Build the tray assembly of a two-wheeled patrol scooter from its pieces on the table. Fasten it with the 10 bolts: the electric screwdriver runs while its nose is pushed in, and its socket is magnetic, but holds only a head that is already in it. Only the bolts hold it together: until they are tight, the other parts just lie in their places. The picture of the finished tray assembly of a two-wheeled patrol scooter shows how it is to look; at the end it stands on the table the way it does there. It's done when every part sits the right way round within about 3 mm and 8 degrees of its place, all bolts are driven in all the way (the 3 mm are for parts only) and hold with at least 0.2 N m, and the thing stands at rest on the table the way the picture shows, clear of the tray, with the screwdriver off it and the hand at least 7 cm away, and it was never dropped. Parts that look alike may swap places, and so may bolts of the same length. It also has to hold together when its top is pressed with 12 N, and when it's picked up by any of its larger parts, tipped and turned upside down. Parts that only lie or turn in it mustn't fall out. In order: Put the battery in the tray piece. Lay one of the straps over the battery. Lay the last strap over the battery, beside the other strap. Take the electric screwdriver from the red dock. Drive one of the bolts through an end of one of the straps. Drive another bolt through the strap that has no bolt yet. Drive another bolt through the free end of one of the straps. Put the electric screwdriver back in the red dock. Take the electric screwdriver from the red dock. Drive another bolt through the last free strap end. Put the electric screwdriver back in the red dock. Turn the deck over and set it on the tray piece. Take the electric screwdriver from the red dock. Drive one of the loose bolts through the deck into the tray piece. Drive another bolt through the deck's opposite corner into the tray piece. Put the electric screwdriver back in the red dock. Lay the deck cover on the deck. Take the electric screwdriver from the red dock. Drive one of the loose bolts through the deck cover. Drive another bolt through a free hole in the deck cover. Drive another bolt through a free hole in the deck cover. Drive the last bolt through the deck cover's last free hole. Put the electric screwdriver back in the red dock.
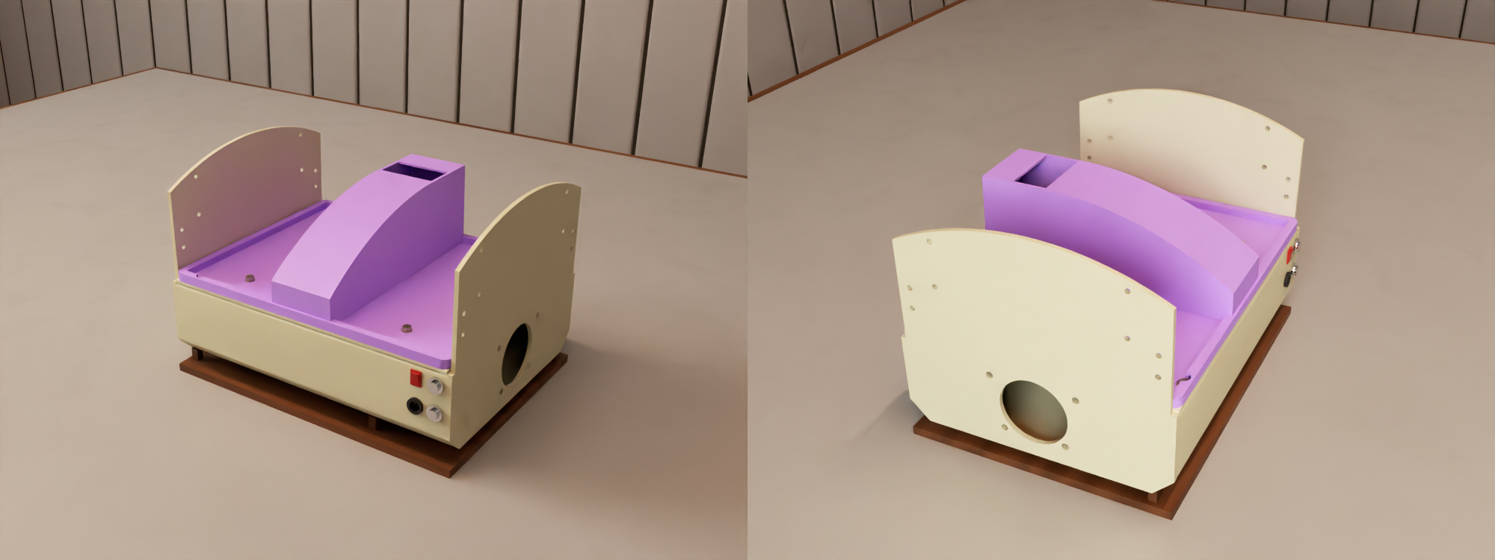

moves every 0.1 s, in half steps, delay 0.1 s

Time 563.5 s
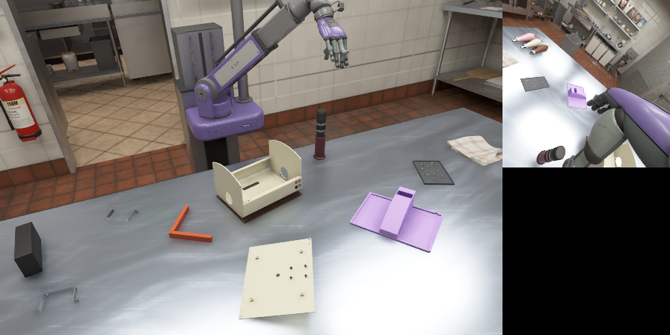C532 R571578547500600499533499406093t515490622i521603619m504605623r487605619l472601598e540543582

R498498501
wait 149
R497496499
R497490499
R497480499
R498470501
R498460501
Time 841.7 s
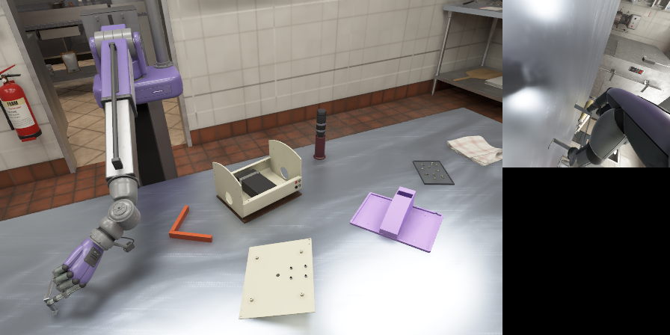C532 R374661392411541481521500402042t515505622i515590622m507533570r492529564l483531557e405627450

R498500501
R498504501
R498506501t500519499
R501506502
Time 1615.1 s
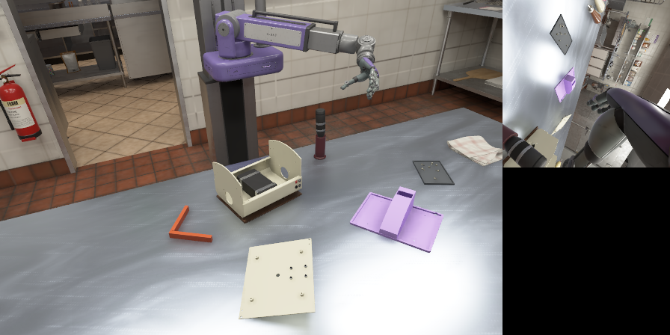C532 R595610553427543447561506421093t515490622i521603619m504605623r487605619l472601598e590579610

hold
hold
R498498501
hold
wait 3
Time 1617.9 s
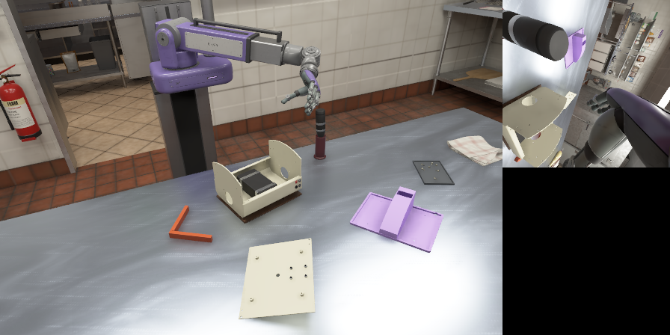C532 R536610527426542447561507421093t515490622i521603619m504605623r487605619l472601598e531579583

hold
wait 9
R504498505
R513498513497498505500
R527498525495496510500
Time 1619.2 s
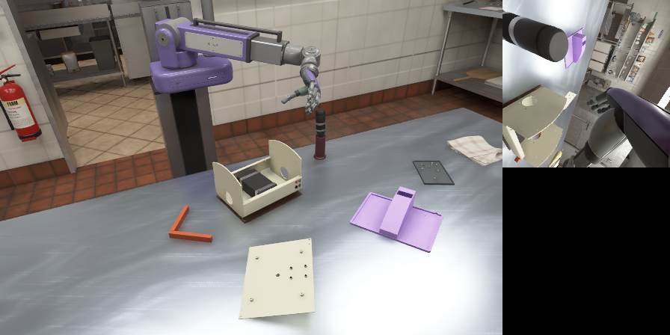C532 R537609528426541447561507421093t515490622i521603619m504605623r487605619l472601598e532579584

R545498540494494515500
R562498551494492519500
R576500561491490524500
R581508563489490525500
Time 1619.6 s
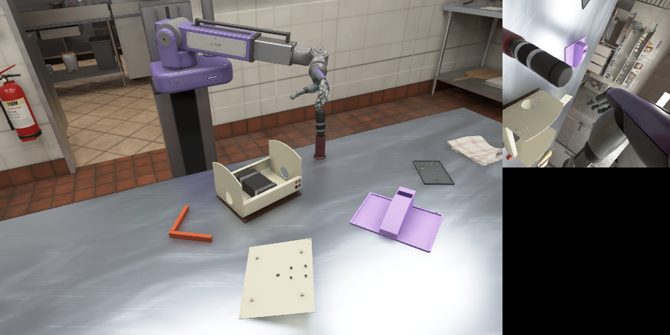C532 R549609537425529441564512424093t515490622i521603619m504605623r487605619l472601598e544583593

R578518562489490525500
R565530556493490522500
R553538543495492516500
R535540528496494512500
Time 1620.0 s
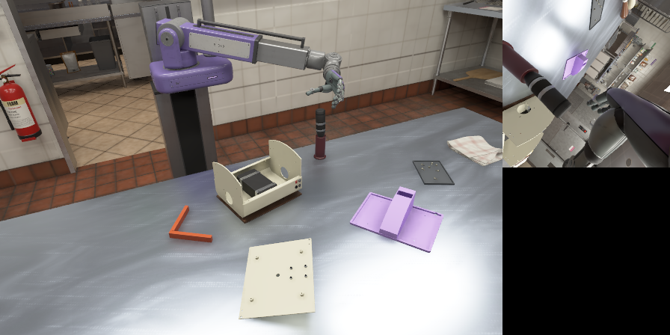C532 R563614548426514435567517428093t515490622i521603619m504605623r487605619l472601598e557593604

R518534515
R507522508
R501510502500500500500
hold
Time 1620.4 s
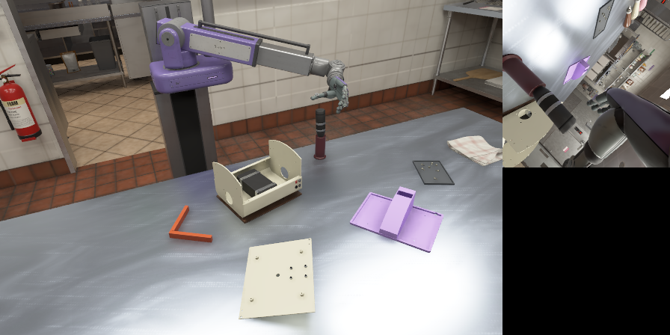C532 R566619550426510433567518428093t515490622i521603619m504605623r487605619l472601598e560599606

hold
hold
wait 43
R492504496
R485514492
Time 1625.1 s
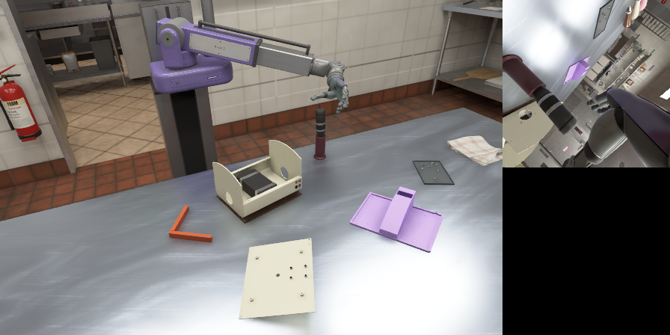C532 R565620550426510434567518428093t515490622i521603619m504605623r487605619l472601598e560599606

R473528484
R464540474
R457546468
R454544465
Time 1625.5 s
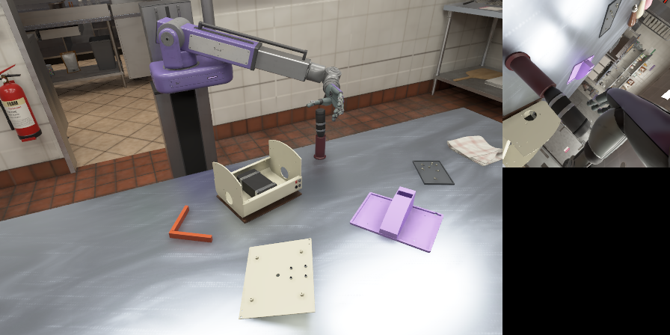C532 R559627545426510434567518428093t515490622i521603619m504605623r487605619l472601598e554605602

R457536466
R464524470
R473514477
R482506485
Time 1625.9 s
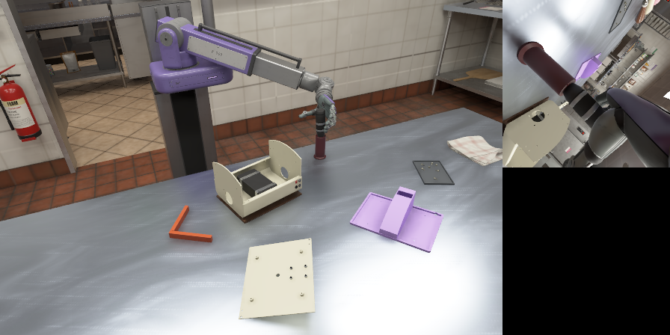C532 R552633539426510433567518428093t515490622i521603619m504605623r487605619l472601598e548610597

R489502493
hold
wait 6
Ri500499500
Rt504511502i500481503m500492501r500498501
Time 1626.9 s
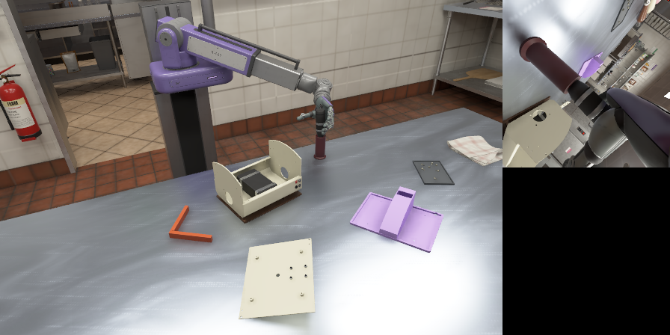C532 R551634538426510434567518428093t515490622i521603619m504605623r487605619l472601598e547610597

Rt512535501i500452495m500468498r500481503l501491504
Rt514555493i499437471m501438478r502441490l502468507
Rt514559481i498452456m501438461r504428461l507438489
Rt508536485i498476461m501460460r504446448l509440467
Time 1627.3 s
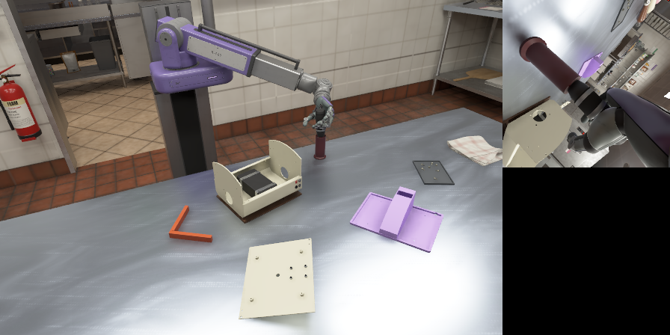C532 R551634538426510434567518428000t529542617i520539596m505545605r489548611l476567605e547610597

Rt505517489i499493482r502478459l505462461
Rt502512492i499495487m500496491r501496482l503487477
Rt500508495i499496488m500498491r500499493l501498492
Rt498507496i499496488m500498493r500500494l501499494
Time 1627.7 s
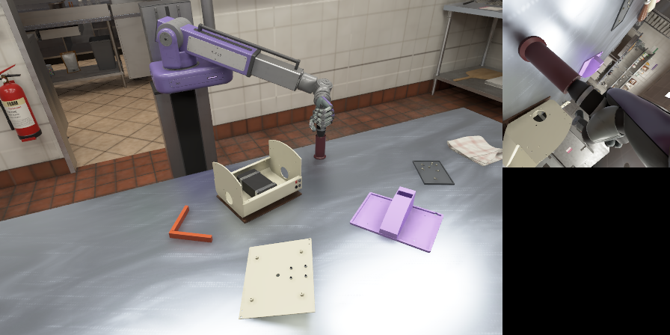C532 R551634538426511434567518428000t537557607i519535583m505530579r491527574l480529571e547610596

Rt498507495i499496487m500499497r500500493l502499493
Rt499506496i500497488m500499497r500500493
Rt498507495i500497488m500499496r501499493l503500494
R499496503t498507495i500497487r501499493l504500493
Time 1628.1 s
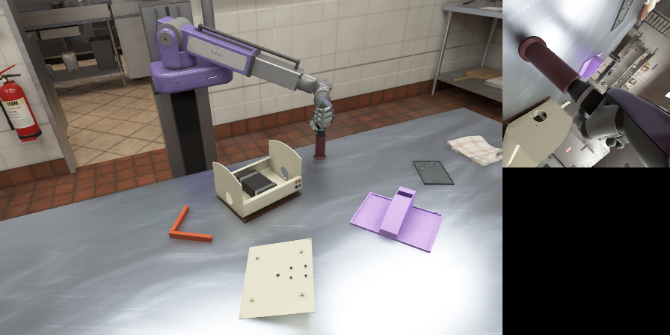C532 R551634538426511434567518428000t535561604i519534580m505529576r492526571l480529568e547610596

R499492503t498508494i500497486r500500493l504500493
R499482503t498508494i500497485m500500496r500500493l504500492
R499468503t498508495i500497484r500500492
R499450503t498508495i500497484
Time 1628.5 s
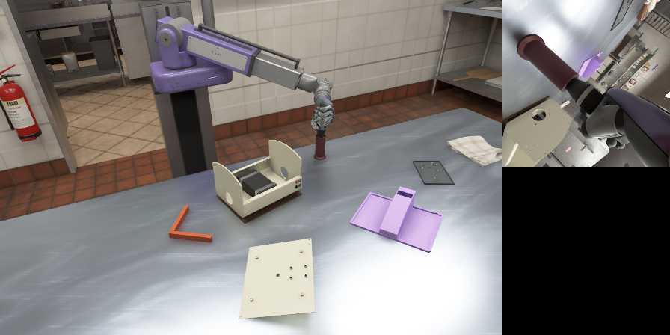C532 R551631538426510434567519428000t535564602i519534579m505529574r492526570l480528566e546608596

R497438503i500497483m501500497
R496428501t498508495i500497482r500501492l503501492
R498420501
R499420498i500497481r500501491l504501492
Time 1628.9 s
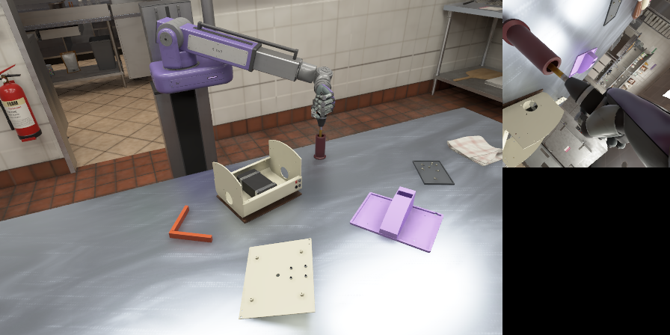C532 R551617538426510433567519428000t535564601i519533578m506529574r492526570l480528565e546596597

R497430499t498508496i500497480
R497446499i500497479
R498462501t497509495m500500496
R498478501i500497478
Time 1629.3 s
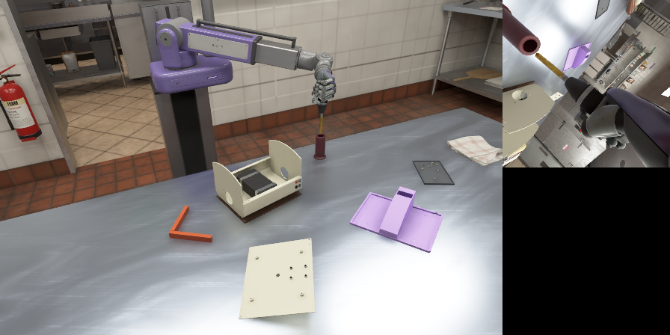C532 R551606538426510434567518428000t535564602i519533578m506529574r492526570l480528565e545587597

Rm499500497r499502491l504502492
Ri500497477r499502490
Rl505502491
Rt498510494i500498476
hold
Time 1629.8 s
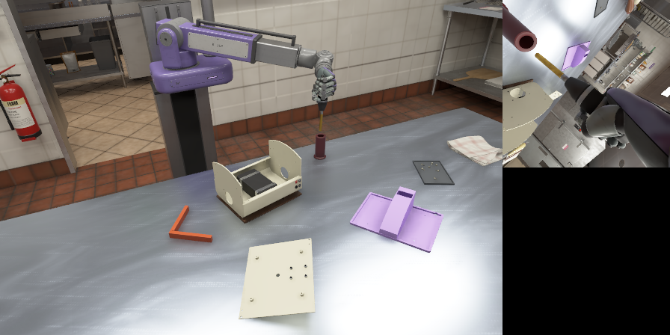C532 R551606538426510433567518428000t535565602i519533577m505529574r492526569l481529565e545587597

Ri500498475r500502490
Rt498510493l505502491
hold
hold
Ri501498475r500502489
R498496501
hold
Rt497510493m501500497
hold
R498498501501500497500i500498475
Rr499502488
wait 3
Rm499500498l504502491
Rt498510493
Rl503502491
hold
hold
Rr500502487l503501491
hold
Rl502501491
Rl502501492
hold
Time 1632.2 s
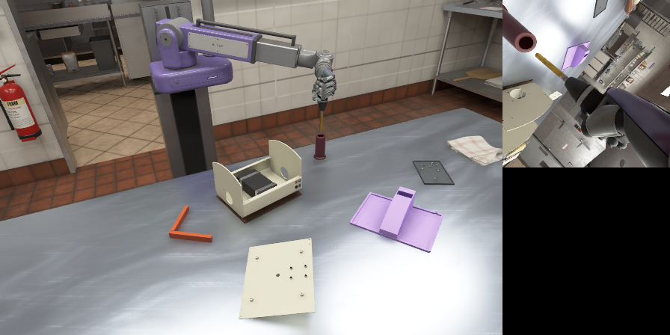C532 R551606538426510433567518428000t534566600i519533577m505529574r492526569l480528564e545586597

Rt497510494m501500498
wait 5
Rl503501493
hold
Rm499501498
hold
Rt498511493
Rm500500498r500502487
hold
hold
Rt498511492
Rr501503486
Rl503501494
Rt497510492
hold
hold
Rr500503486
Rt498509494
Rm501499498
hold
Rt498509495
Rr499503486
hold
Rl503500494
hold
Rt499509494m499500498
hold
hold
R496494499
R496490499501500497500
R493486498502502493500m500501498r500503485
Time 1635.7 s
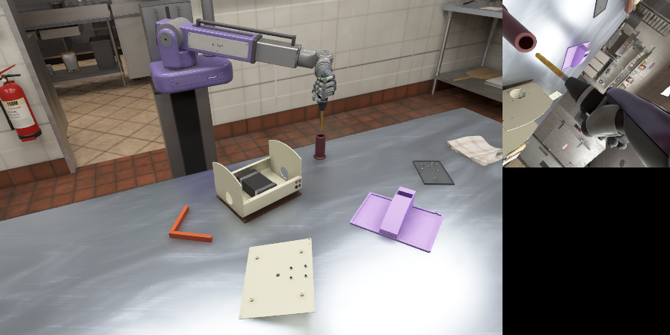C532 R551605538426510434567518428000t536565602i519533577m505528574r491526569l480528564e545586597

R488484496503502490500l503501494
R483484493504504488500
R482484489504506486500
R481484487505506484500
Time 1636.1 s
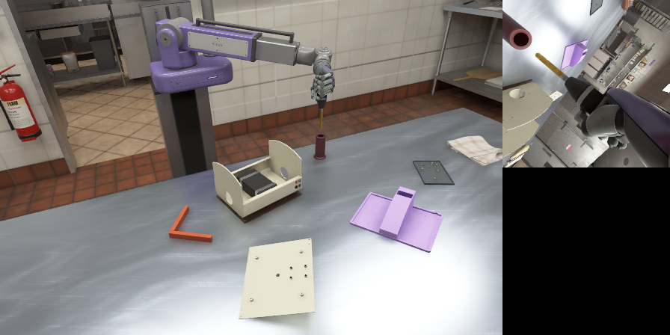C532 R549603537425516435567515427000t536565602i519533577m505529574r492526569l480528564e543582595

R478488486504506482500m501500498
R478490486506508481500
R480494486507508483500
R482496485507508483500
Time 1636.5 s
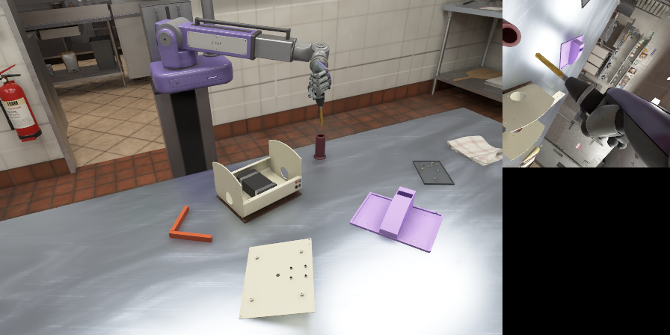C532 R545602534425527440564510424000t536565602i519533577m506529574r492526569l480528564e540577592

R482502485507508483500
R480506484508510480500
R475514483511512475500
R470520479512516468500
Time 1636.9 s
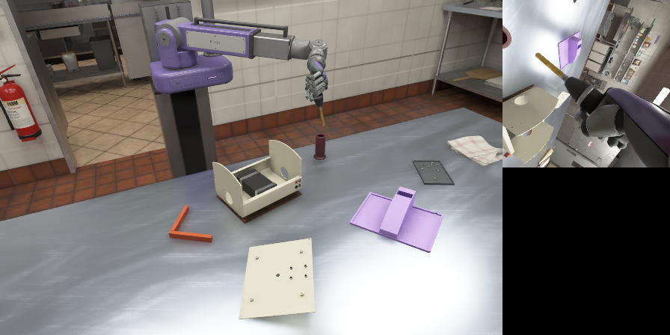C532 R542603531425539446561506421000t536565602i519533577m506529574r492526569l480528564e537575587

R466528474514522461500m499500498
R466534474518528454500
R464542474519532449500i499498475
R467544477519532449500
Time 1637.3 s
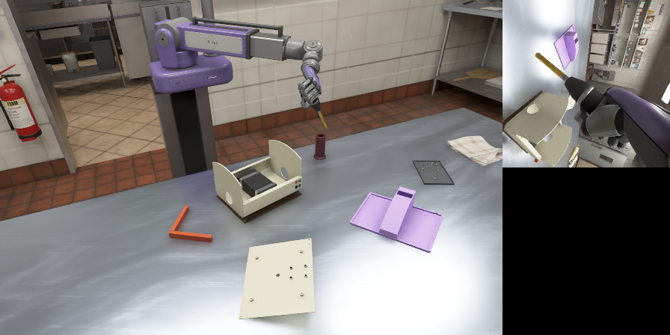C532 R536611527432564463548500412000t536565602i519533577m505529574r492526569l480528564e530573578

R473548482521534449500
R483548489521536451500i500498475r501503485
R489548493522538452500m500499498
R496546499522538452500
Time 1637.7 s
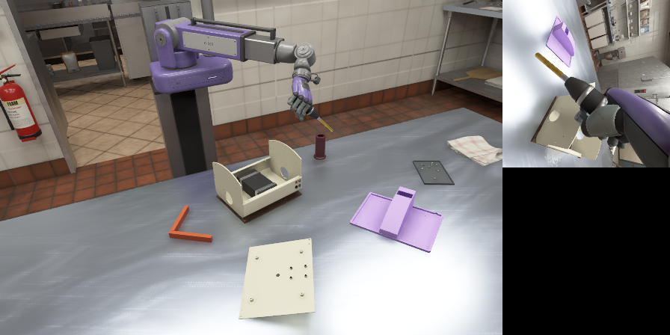C532 R532622524452587488525500403000t536565602i519533577m505529574r492526568l480528564e523574568

R503546501522540452500
R510544505521542455500m501500498r500503485
R517542507521542457500
R525538511523542456500
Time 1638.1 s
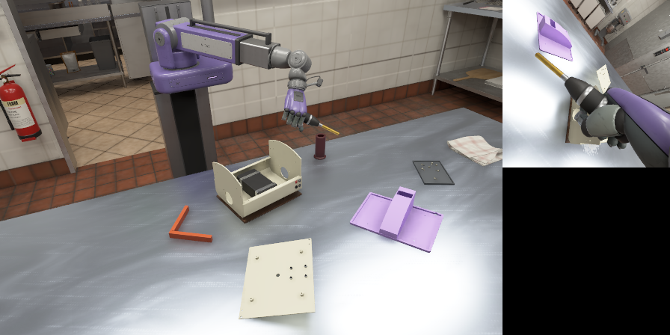C532 R535633526481598511498511401000t536565602i519532577m506528574r492526568l480528564e519577561

R530534513523542456500
R539528514524544458500
R544522512523544461500
R552516510525544462500r499503485
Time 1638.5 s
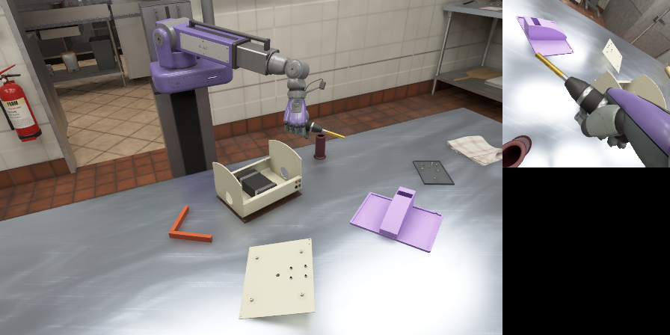C532 R543640528516595527475531408000t536565602i519532577m506528574r492526568l480528564e518581556

R558510508525544462500
R561502505528544463500
R565494503528544465500m499501499
R567488498528544465500
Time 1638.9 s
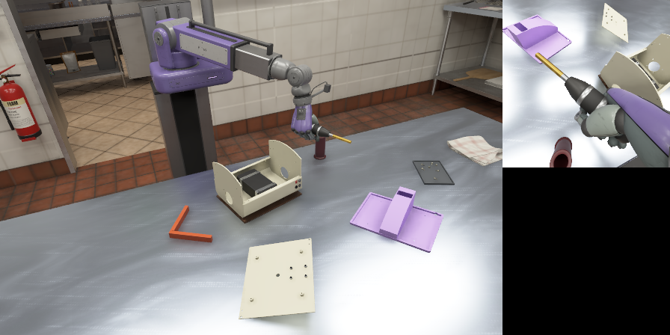C532 R556642530548581534459555427000t536565602i519532577m506529574r491526568l480528564e521583551

R572484495529546467500
R573484490531546468500l503502495
R573484486532544470500
R571484478533544472500i501498475r500503486
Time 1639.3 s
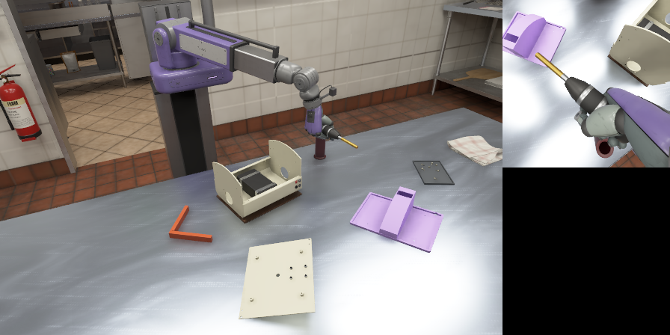C532 R572639528574560529455577455000t536565602i519532577m505529574r491526568l480528564e526585544

R570482470535544473500l503501495
R569480462538544474500m501500498
R566478457538542476500
R560478452537542477500m501499498
